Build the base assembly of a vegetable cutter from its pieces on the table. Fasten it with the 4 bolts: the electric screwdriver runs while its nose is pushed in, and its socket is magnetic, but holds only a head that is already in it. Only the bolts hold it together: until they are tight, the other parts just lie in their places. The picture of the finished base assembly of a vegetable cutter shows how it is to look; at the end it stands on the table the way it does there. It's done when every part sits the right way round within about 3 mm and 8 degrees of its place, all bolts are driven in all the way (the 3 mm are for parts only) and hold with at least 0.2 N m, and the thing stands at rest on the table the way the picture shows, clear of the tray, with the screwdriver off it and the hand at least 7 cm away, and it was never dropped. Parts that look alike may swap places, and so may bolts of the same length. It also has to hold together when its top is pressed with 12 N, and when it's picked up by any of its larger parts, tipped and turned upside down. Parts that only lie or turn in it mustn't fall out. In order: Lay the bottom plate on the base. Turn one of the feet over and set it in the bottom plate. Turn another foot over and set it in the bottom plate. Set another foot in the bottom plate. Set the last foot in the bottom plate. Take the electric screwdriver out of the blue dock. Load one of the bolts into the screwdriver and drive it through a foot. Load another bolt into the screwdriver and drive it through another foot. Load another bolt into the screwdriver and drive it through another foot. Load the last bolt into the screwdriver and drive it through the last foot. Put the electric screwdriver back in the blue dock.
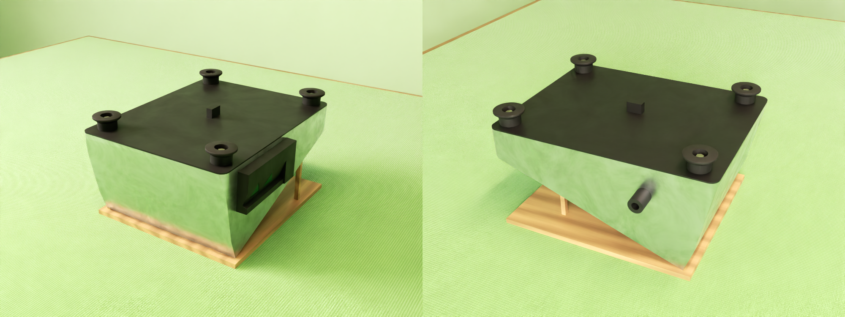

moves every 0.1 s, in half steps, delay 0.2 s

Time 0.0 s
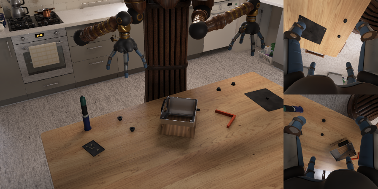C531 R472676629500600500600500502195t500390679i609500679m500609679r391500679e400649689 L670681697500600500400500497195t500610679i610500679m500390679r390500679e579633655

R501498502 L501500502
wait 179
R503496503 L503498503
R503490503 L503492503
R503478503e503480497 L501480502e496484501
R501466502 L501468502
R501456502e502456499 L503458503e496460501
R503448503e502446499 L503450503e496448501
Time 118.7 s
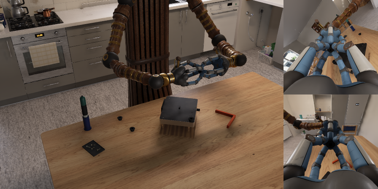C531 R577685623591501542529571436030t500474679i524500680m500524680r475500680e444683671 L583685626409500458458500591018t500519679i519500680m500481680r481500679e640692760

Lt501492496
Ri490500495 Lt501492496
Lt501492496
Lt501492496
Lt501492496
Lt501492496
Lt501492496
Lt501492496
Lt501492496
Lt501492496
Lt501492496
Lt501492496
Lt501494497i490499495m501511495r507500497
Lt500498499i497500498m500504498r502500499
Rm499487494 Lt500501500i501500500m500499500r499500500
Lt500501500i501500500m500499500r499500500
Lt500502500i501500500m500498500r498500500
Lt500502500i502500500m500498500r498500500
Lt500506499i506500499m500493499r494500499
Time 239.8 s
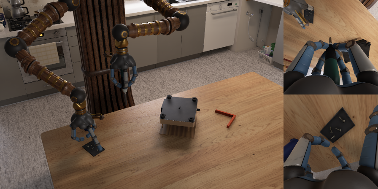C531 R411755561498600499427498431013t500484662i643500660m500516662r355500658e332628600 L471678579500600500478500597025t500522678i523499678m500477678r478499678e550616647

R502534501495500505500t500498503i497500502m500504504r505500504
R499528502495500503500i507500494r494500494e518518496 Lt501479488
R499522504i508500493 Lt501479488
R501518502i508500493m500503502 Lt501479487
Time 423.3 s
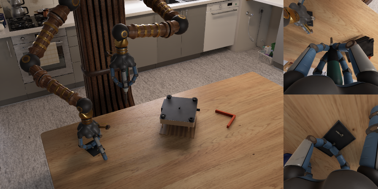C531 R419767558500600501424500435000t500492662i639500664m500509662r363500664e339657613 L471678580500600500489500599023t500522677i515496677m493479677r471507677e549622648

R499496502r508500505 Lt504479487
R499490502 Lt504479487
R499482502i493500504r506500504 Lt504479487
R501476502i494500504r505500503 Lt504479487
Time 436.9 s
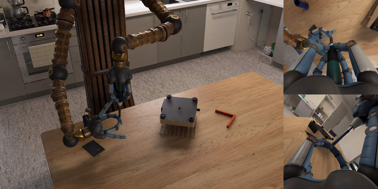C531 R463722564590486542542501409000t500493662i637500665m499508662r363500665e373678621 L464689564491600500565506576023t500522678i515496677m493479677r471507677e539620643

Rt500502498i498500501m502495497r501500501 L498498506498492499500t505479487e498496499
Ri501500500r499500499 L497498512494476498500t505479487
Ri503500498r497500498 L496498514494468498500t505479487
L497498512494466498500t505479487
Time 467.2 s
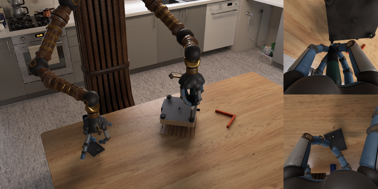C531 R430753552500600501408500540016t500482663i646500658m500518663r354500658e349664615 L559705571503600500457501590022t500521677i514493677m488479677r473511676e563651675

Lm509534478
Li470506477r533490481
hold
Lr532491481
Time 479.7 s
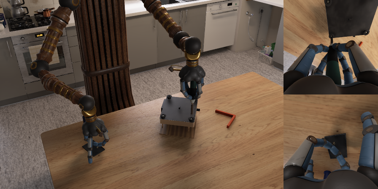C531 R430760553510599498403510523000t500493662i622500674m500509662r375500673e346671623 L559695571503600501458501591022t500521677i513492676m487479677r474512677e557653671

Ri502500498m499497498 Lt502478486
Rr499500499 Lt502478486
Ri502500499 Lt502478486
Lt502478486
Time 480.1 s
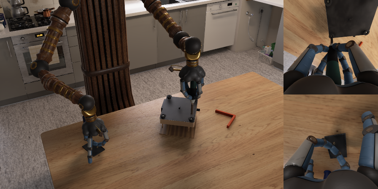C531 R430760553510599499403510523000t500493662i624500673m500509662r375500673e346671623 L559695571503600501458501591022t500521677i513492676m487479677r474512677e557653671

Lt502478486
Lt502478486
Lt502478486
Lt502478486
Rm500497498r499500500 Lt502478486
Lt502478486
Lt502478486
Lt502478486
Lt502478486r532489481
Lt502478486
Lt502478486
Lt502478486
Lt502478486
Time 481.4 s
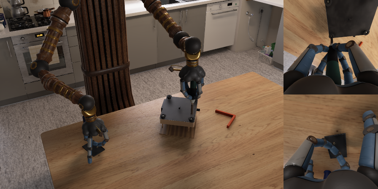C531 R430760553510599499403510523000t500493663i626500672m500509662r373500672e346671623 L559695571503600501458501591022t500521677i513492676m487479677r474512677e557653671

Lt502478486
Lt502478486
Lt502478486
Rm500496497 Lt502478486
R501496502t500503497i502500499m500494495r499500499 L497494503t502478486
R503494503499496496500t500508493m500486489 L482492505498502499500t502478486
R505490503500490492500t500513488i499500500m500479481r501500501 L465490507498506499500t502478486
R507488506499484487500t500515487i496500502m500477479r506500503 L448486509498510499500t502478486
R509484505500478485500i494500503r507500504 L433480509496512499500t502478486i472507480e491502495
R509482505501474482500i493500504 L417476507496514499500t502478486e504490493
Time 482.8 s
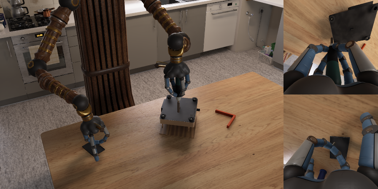C531 R434755554526597503403526501000t500494662i619500675m500509662r380500675e342670625 L538690572505600496469505595022t500521677i514492676m488479677r474512677e557654671

R514478504500472477500 L404484511496516499500t502478486e518438472
R512480503500472477500t500512490i501500500m500480482 L404484511496516499500t502478486e515430467
R511480505500470477500t500509492i503500499m500483486r498500499 L405480514496518501500t502478486e506430464
R512480508498472477500t500507494i506500498m501487489r495500497 L407476516496518501500t502478486e489454466
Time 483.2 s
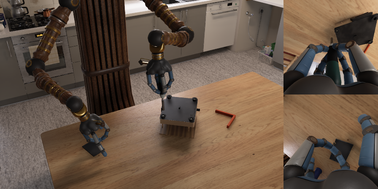C531 R437751555540591510411542480000t500494662i615500677m500509662r384500677e340669625 L516686574507599492481509598022t500521677i514492676m487479677r474512676e562643667

R514478508494474476500t500504496i508500496m501490492r492500496 L406478518496516499500t502478486
R514478510493476473500t500502498i510500495m500494495r490500495 L403484515496516499500t502478486
R512476508491478473500t500501499i511500494m500496497r489500494 L404488511496516499500t502478486e454492463
R512480508489478472500i510500494r490500493 L409492508497516497500t502478486
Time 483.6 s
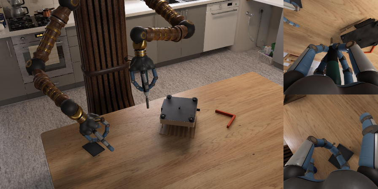C531 R440747556553583519427556461000t500494662i621500675m500508662r380500675e341669625 L495683577508599488494513599022t500521677i514492676m487479677r474512676e560633660

R512480508489478472500i508500495r491500494 L415494506497514497500t502478486
R511480505489478472500i506500496 L432498498496510499500t502478486
R512482508491478473500i504500497r496500497 L447504490498506499500t502478486e461492477
R515482506491478473500r498500499 L463506484500504500500t502478486
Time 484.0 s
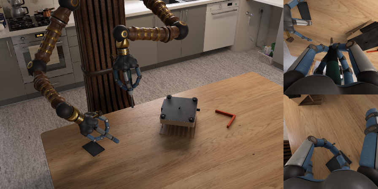C531 R443742557564573523446565446000t500493662i632500669m500508662r369500669e341672628 L476682578508599485505515599022t500521677i514492676m487479677r474512676e549632652

R515482504489478472500r498500499 L472506480t502478486
R515480506487480472500i501500499 L480506482498502501500t502478486
R514478508487482472500 L485504486t502478486
R513480506485484471500r499500499 L493500494t502478486
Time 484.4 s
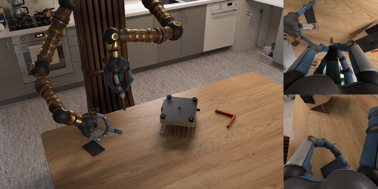C531 R446738558575559530474569432000t500493662i636500665m500508662r362500665e346674627 L465684573508598484510515598022t500521677i514492676m487479677r474512676e541630647

R515482506486486469500 Lt502478486
R516482509486488469500m501496497 Lt502478486
R514480508483492471500r501500500e519508497 Lt502478486
R514480508481492470500 Lt502478486
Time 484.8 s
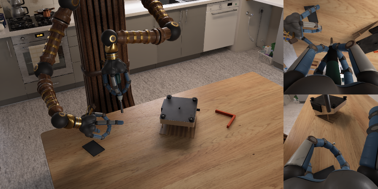C531 R450733559583544535499564423000t500493662i637500665m500508662r362500664e350676628 L462685571508598483510516598022t500521677i514492676m487479677r474512676e539630646

R514482510482490468500 Lt502478486
R514482508484490469500 Lt502478486
R515480506484492469500 Lt502478486
R517480507484492469500 Lt502478486
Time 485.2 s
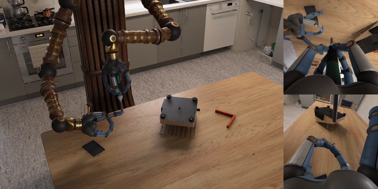C531 R453729560589528536518551416000t500493662i637500665m500508662r363500664e355679628 L463685571508598483510516598022t500521677i514492676m487479677r474512676e539631646

R516484509484492469500 Lt502478486m509536476
R518486511482494468500 Lt502478486
R519488513482496468500 Lt502478486
R519492515483496471500 Lt502478486
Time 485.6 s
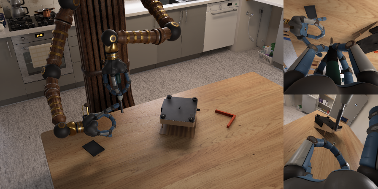C531 R456724561591511540534533412000t500493662i637500665m500508662r363500664e362680626 L463685571508598483510516598022t500521677i514492676m487479677r474512676e539631646

R519494515485498471500 Lt502478486
R517496513486500475500 Lt502478486
R516498510489502480500 Lt502478486
R512498508492500485500 Lt502478486
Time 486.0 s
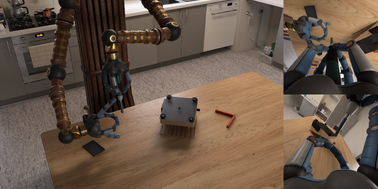C531 R460722563591494542542512410000t500493662i637500665m500508662r363500664e370680624 L463685571508598483510516598022t500521677i514492676m488479677r474512676e539631646

R509500506494500490500 Lt502478486
Lt502478486
Rm500495496 Lt502478486
Lt502478486
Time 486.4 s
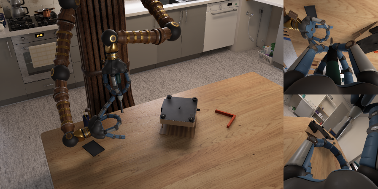C531 R463722564590486542542500409000t500493662i637500665m500508662r363500664e375680622 L463685571508598483510516598022t500521677i514492676m487479677r474512676e539631646

Lt502478486
Lt502478486
Lt502478485m510536475
Lt502478485
Lt502478486i472508480
Lt502478486
Lt502478486
Lt502478486
Lt502478486
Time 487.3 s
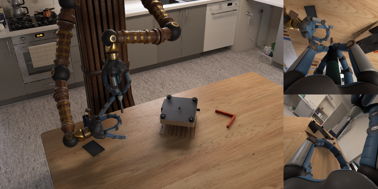C531 R463723564590486542542500409000t500493662i637500665m500508662r363500664e375680622 L463685571508598483510516598022t500520677i514492676m488479677r474512677e539631646

Lt502478486
Lt502478486
Lt502478486
Lt502478486i472507480
Lt502478486
Lt502478486
Lt502478486r531488482
Lt502478486
Lt502478486
Lt502478486
Lt502478486
Lt502478486
Lt503478486
Lt503478486
Lt503478486
Lt503478486m509536475
Lt503478486
Lt503478486
Lt503478486
Lt503478486
Lt503478486
Lt503478486
Lt503478486
Lt503478486
Lt503478486
Lt503478486
Rt500501500 Lt503478486
Lt503478486
Lt503478486i472507479
Lt503478486
Lt503478486
Lt503478486
Lt503478486
Lt503478486
Rm499495496 Lt503478486
Lt503478486
Lt503478486
Lt503478486
Lt503479486
Lt503479486
Lt503478486
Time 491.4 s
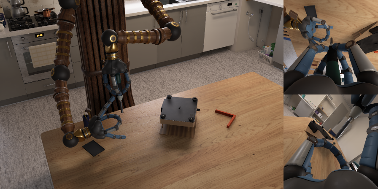C531 R463723564590486542542500409000t500493662i637500665m500508662r363500664e375680622 L463685571508598483510516598022t500521677i514492676m488479677r474512677e539631646

Lt503478486
Lt503478486
Lt503479486
Lt503479486
Lt503479486
Lt503478486
Lt503479486
L499496502500502500500t503479486
L498498499501506502500t503479486
L499498498503508503500t503479486
L501496496503510503500t503479486
L501496496501510502500t503479486m509536474
L501496498501510502500t503479486
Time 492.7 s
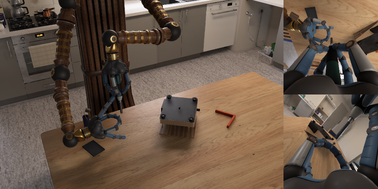C531 R463723564590486542542500409000t500493662i637500665m500508662r363500664e375680622 L462685570506599484514515598022t500521677i514492676m488479677r474512677e539630646

L498496499501510502500t503479486
L498496499501508502500t503479487
L498496499503508503500t503479487
L501496498504510501500t503479487
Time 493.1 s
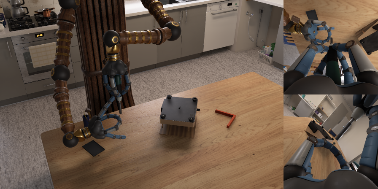C531 R463722564590486542542500409000t500493662i637500665m500508662r363500664e375680622 L462685569503599485521514597022t500521677i514492676m488479677r474512677e539630646

L499498498502510501500t503479487
L498500499501508502500t503479486
L498500501501506502500t503479486r530488482e497494497
R501494504 L499502502t503479487
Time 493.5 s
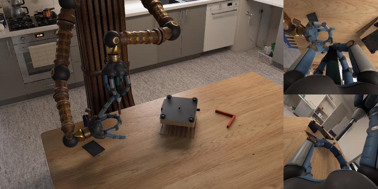C531 R463723564590486542542500409000t500493662i637500665m500508662r363500664e375680622 L461685568501599488528512595022t500521677i514492676m488479677r474512677e538629645

L501504502500502500500t503479487
Lt503479487
L501498502t503479486
L501498502t503479486
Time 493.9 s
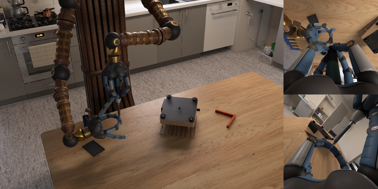C531 R463722564590486542542500409000t500493662i637500665m500508662r363500664e375679622 L461687567499599489531511595022t500521677i514492676m488479677r474512677e538629645

L501500504t503479487
L501498504501500498500t503479487
Rm501495495 L503498503502506501500t503479487
L504498501504514501500t503479487i471507479
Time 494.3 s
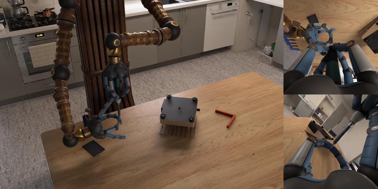C531 R463722564590486542542500409000t500493662i637500665m500508662r363500664e375679622 L461687567499599489531511595022t500521677i514492676m488479677r474512677e538630646

L506500500504518501500t503479487
L506498500503520503500t503479487
L506498500503520503500t503479487
Rm501494495 L506498500504520501500t503479487
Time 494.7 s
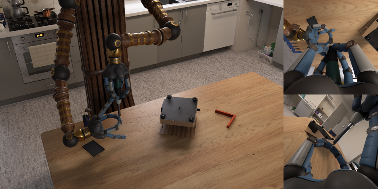C531 R463722564590486542542501409000t500493662i637500665m499508662r363500664e375679622 L461688567499600491537509592022t500521677i513492676m488479677r474512677e538629645

L504500499504520501500t503479487
L504498499501520502500t503479487
Rt500502499m501493494r501500501 L504498499501520502500t503479487e497490495
Rt500503498i499500501m501492493 L504498499504520501500t503479487
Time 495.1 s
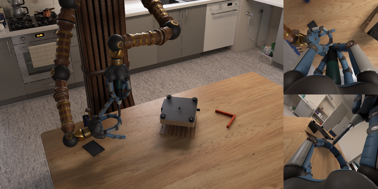C531 R463722564590486542542500409000t500493663i637500665m499509662r363500664e375679622 L463688566495600494553507585022t500521677i513492676m488479677r474512677e538628645

Ri498500502m501491493r502500502 L502500499504520501500t503479487
Rt500504497i497500502r503500502 L502500499503520503500t503479487
Ri497500502m501490492r503500502 L504500499501520502500t503479487
Rt500505497i497500502m501489491r503500502 L504500499502520501500t503479487
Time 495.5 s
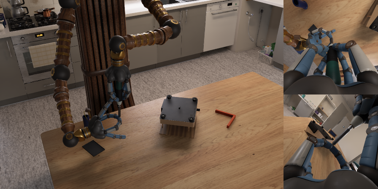C531 R463722564590486542542500409000t500493662i637500665m500508662r364500665e375679622 L463689565493600497565506575022t500521677i513492676m488479677r474512677e538627644

Ri497500502m501488490r502500502 L502500499504520501500t503479487
Rt500506496i497500502r503500502 L502500499503520503500t503479487
Ri497500502m502487489r503500502 L502500499501520502500t503479487
Rt500507495i496500502m502486488r503500502 L502500499501518502500t503479487
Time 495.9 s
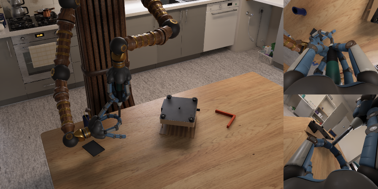C531 R463722564590486542542501409000t500493663i634500667m499509662r367500667e375679622 L464689564492600501576505564022t500521677i513492676m488479677r474512676e536626644

Ri496500502m502485487r502500501 L501498502500502500500t503479487
Rt500507494i496500503r503500502 L498498508496482499500t503479487e502500499
Rt500508494i496500503m502484486 L497498510494470498500t503479487
Ri495500503m503483485r503500502 L499498512494468498500t503479487
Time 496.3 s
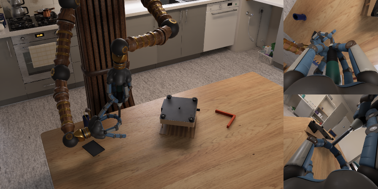C531 R463722564590486542542501409000t500493663i631500668m499509662r370500670e375679622 L464689563491600503582505556022t500521677i514492676m488479677r474512677e535625643

Rt500509493i495500503m503482484 L497498512494468498500t503479487
Ri495500503r503500501 L495498509495466497500t503479487
Ri494500503r503500501 L494498509497466497500t503479487
L493500511497468497500t503479487m508537474e496504501
